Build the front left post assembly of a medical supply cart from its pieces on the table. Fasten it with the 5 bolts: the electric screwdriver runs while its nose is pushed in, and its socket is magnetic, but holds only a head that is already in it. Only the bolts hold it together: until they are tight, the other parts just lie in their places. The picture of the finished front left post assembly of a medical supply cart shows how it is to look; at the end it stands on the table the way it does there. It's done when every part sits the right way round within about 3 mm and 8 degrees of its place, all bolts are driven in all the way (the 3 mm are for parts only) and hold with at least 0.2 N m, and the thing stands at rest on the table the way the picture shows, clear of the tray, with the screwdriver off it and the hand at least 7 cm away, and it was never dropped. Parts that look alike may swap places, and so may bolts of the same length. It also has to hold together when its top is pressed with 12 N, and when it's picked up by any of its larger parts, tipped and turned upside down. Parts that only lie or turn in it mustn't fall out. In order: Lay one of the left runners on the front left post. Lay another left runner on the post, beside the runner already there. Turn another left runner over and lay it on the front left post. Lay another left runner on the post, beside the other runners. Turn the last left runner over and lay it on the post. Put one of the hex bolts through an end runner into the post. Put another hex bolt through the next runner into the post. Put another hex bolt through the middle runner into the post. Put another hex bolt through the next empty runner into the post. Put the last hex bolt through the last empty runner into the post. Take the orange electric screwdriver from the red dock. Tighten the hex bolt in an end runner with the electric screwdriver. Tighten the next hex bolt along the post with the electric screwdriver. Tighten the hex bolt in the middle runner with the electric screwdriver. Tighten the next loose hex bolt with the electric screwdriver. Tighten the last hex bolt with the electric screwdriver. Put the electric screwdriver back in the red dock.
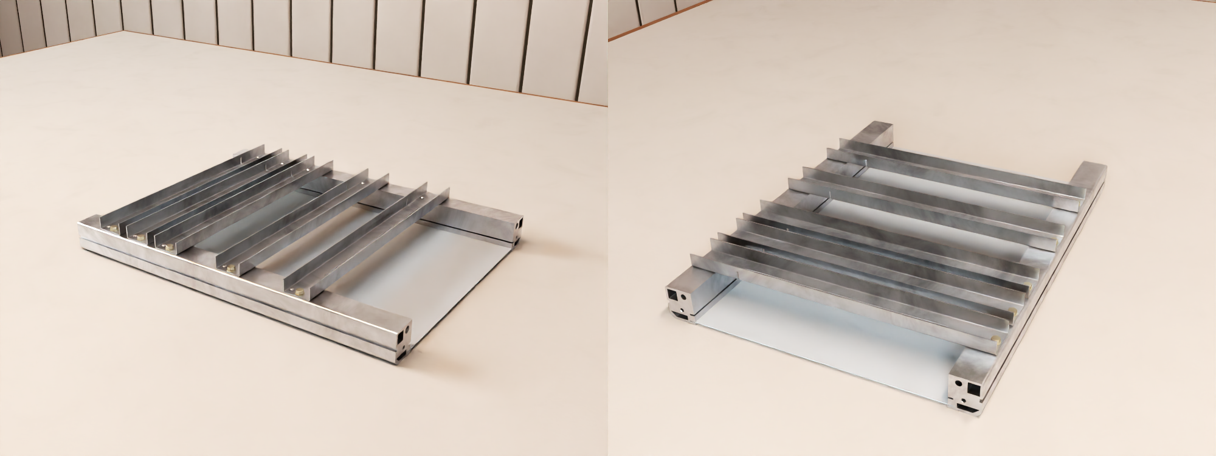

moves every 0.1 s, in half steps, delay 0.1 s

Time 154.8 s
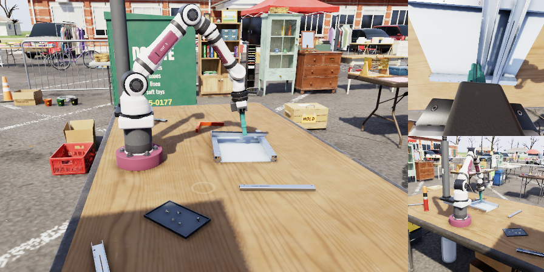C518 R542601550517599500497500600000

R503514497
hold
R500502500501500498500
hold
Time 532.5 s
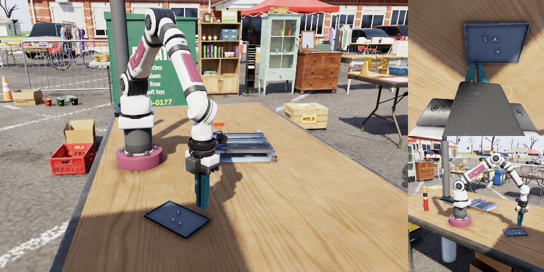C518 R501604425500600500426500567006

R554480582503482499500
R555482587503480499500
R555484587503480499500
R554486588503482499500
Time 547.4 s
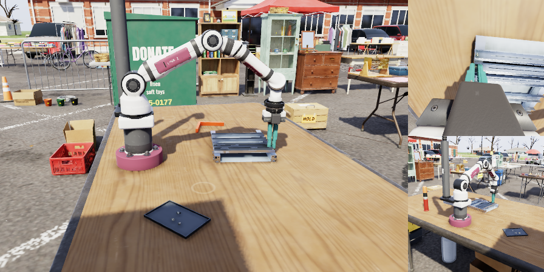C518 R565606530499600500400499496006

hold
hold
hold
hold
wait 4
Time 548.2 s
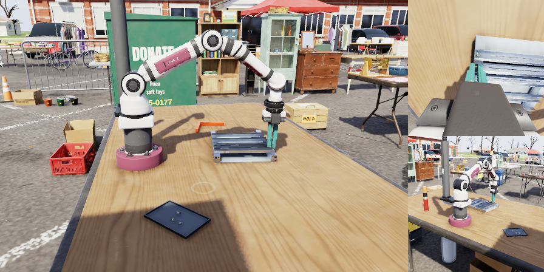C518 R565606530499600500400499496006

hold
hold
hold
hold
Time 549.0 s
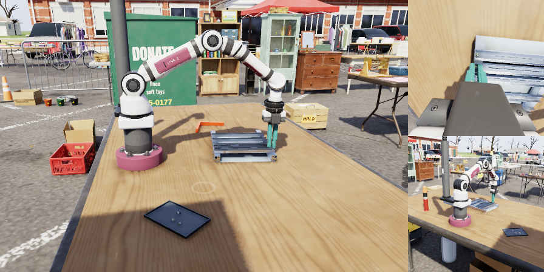C518 R565606530499600500400499496006

hold
hold
hold
hold
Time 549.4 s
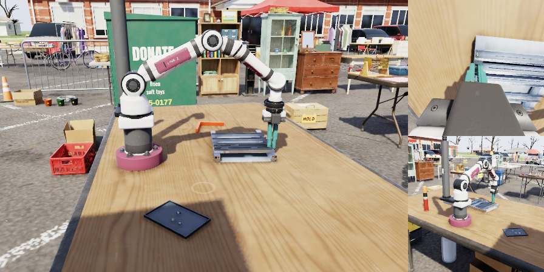C518 R565606530499600500400499496006

hold
hold
R500500500500500500515
R500500500500500500506
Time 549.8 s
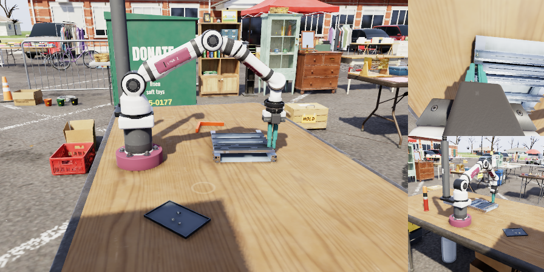C518 R565606530499600500400499496006

hold
hold
hold
hold
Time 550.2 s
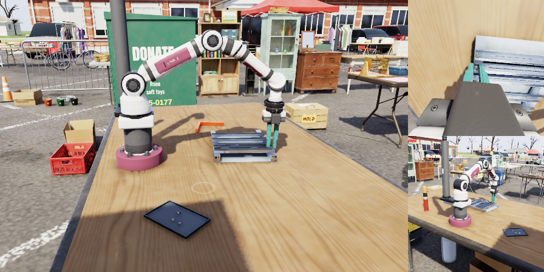C518 R565606530499600500400499496012

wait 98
R500498500
R500494500
R500488500
R500478500
R497470497500498500500
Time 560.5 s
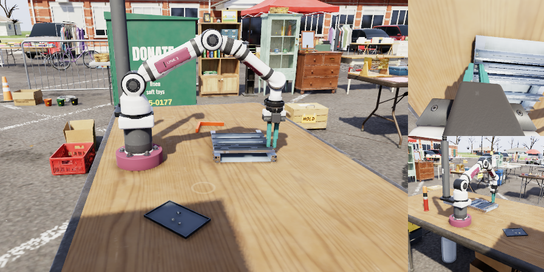C518 R565604530499600500400499496012

R489466488500492500500
R478466473498484499500
R463472455496476501500
R451480439496466501500
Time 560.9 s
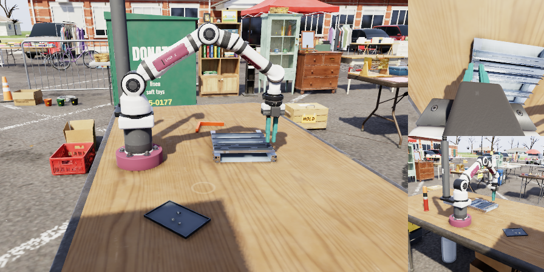C518 R561597526500600500401500488012

R443490425496460501500
R437494419496456501500
R436496416494454500500
R436498416494454500500
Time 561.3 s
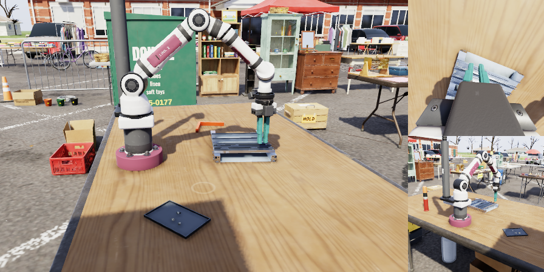C518 R550595510502600497409501460012

R435498414494454500500
R435500414494454500500
R435502414494454498500
R436502416494454498500
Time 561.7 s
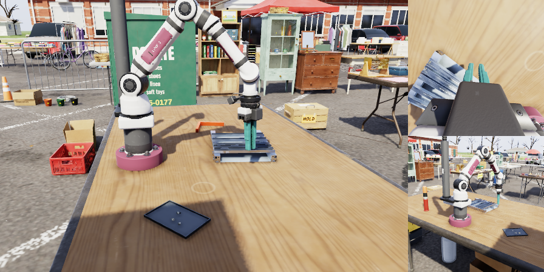C518 R536595492505600496427501431012

R436502416494454498500
R433504418494454498500
R431504417494454498500
R431506417494454498500
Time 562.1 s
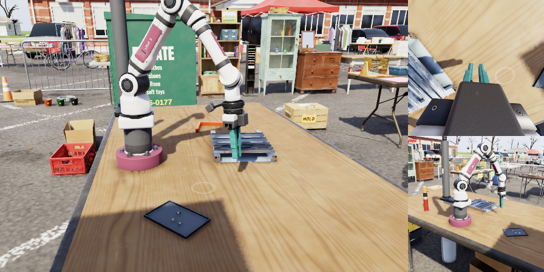C518 R523595475510599496454502411012

R431508417497454497500
R433510420497454497500
R434510420497456497500
R433512418497456497500
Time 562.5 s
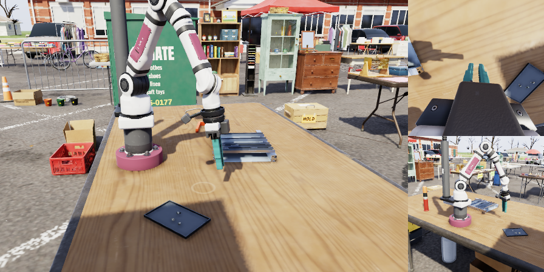C518 R509597458515599500486502401012

R434516416497454497500
R436518416497454497500
R437520419497454497500
R438520422499456497500
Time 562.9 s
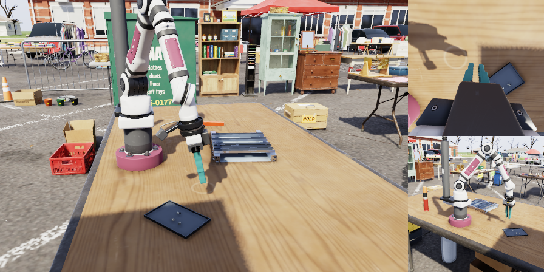C518 R496600441519598505519502402012

R443524425499460497500
R450528436499466497500
R463530453498476499500
R477526469498484499500
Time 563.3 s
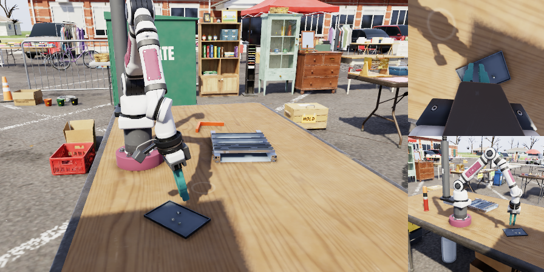C518 R485605427520597511545501411012

R489520483
R496514494
hold
R500502500
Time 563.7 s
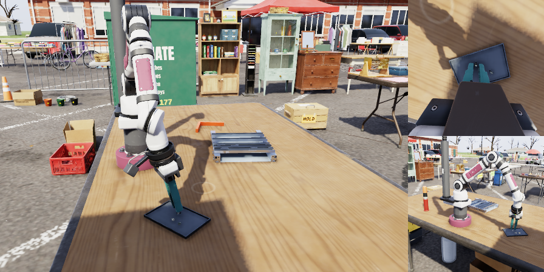C518 R483609424520597512549501413012

hold
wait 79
R500502500
R500506500500498500500
R498510499
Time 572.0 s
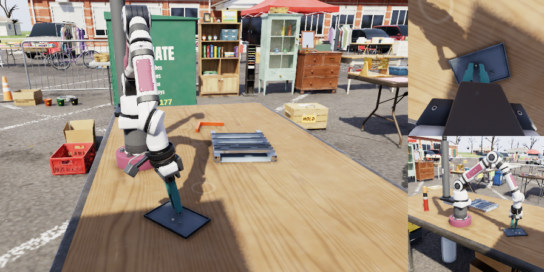C518 R483609424519597511549500413012

R498514499500498500500
R498514499500498500500
R500510500
R500506500
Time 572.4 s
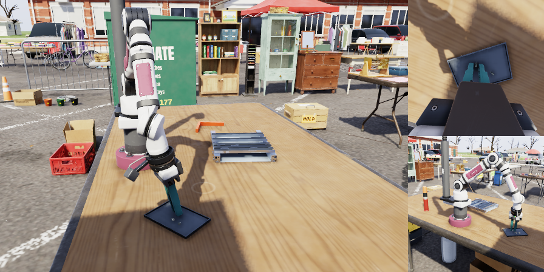C518 R483612424519597512550501414012

hold
hold
R500500500500500500488
hold
hold
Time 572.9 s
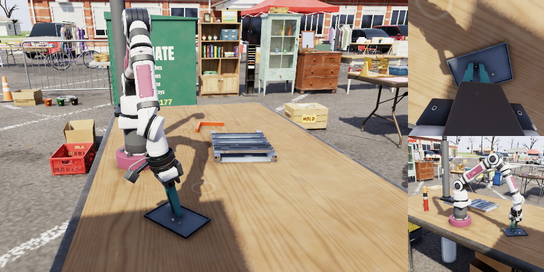C518 R483612424519597512550500414007

hold
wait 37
R500496500
R498492499499500504500
R498486499495498509500
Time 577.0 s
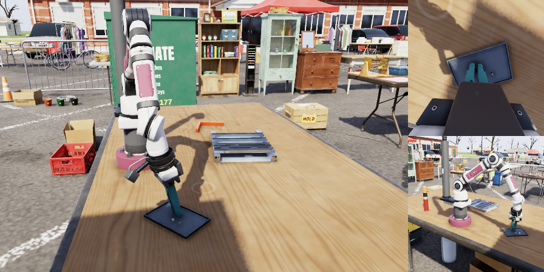C518 R483611424518598511550501414006

R500486500489496519500
R499488502483496532500
R500492500475494542500
R502494501471492547500
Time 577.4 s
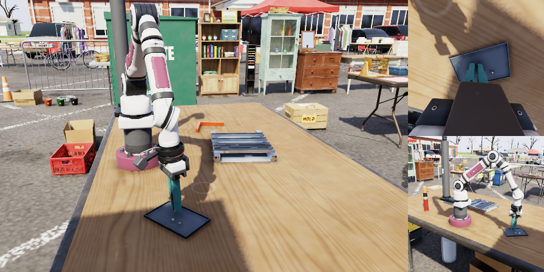C518 R483609424497600499553501415006

R502496501468492550500
R501496498466492550500
R501498498464492549500
R501498498462492550500
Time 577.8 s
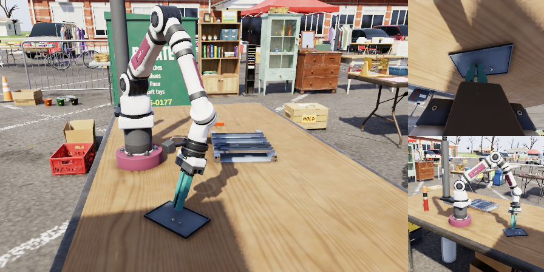C518 R483608424464590475558501419006

R501500496462490550500
R503500497462490548500
R503502499464492543500
R502504501469492536500
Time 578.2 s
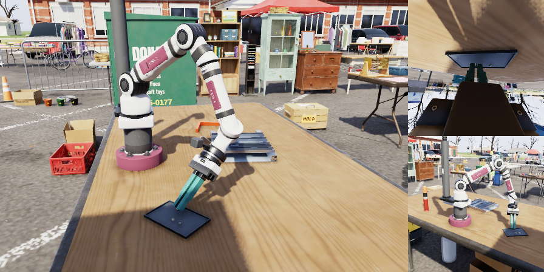C518 R484608424440563451563500422006

R502506501478494528500
R500506500488496517500
R500506500
hold
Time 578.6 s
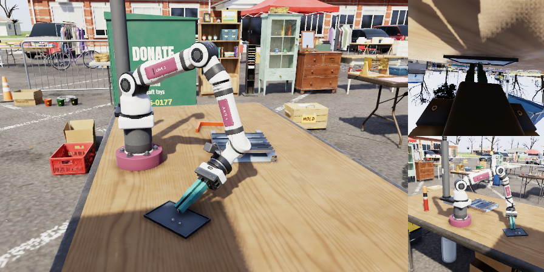C518 R485610424434548442566500425006

R500500500500500500500
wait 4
R498502499
R498504499
hold
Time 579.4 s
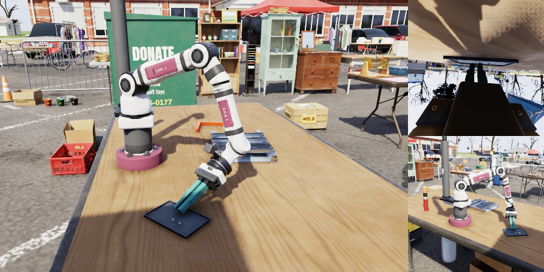C518 R484610424434548442566500425006

R500504500
R500504500
R500504500
R500504500
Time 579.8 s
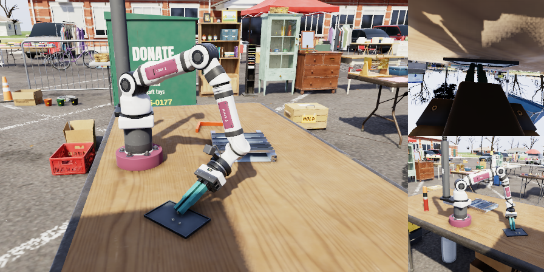C518 R484611424434548442566500425006

R500500500
hold
hold
hold
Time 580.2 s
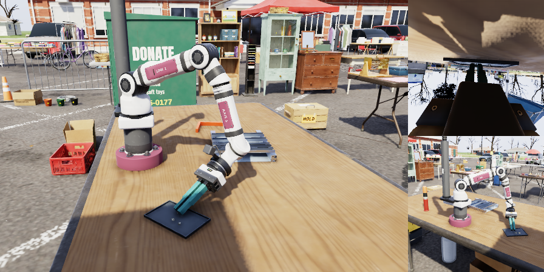C518 R484611424434548442566500425006

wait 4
R500500500500500500515
R500500500500500500513
hold
hold
hold
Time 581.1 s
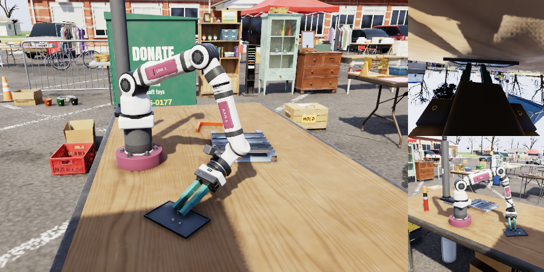C518 R484611424434548442566500425019

R500500500507500492500
R500500500515500482500
R498500499524502472500
R500502500529502466500
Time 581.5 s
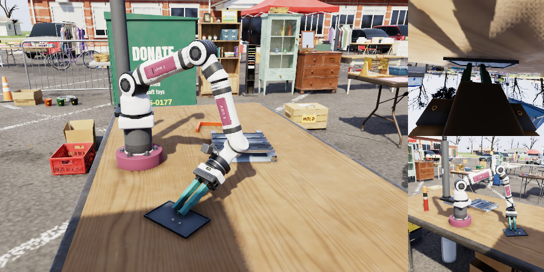C518 R484611424440561448565500424019

R500502500535502459500
R500502500538500456500
R500502500539500454500
R499502502539502454500
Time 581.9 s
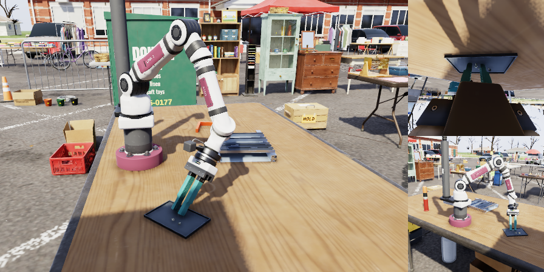C518 R484611424459584465565500424019

R500502500538502458500
R502500501535500459500
R502500501531500464500
R502500501526500469500
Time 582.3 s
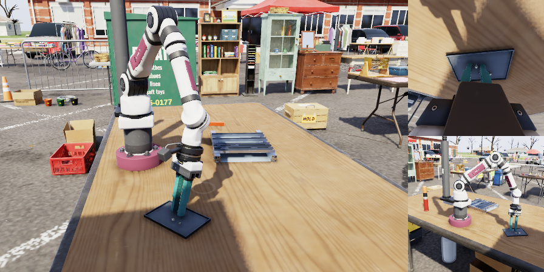C518 R483611424487599490565501424019

R502500501518500479500
hold
hold
hold
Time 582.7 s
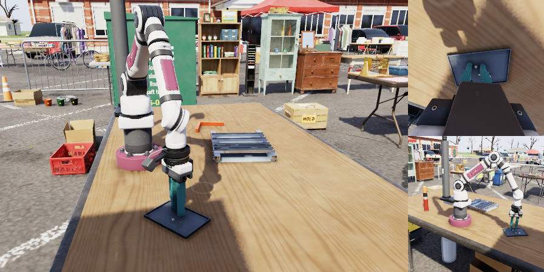C518 R484611424499600501564501424019

hold
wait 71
R500500500500500500481
hold
hold
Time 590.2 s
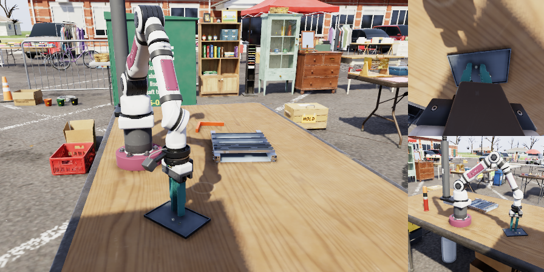C518 R484611424499600501565501424008

hold
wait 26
R500492500
R501484503
R508474513500496500500
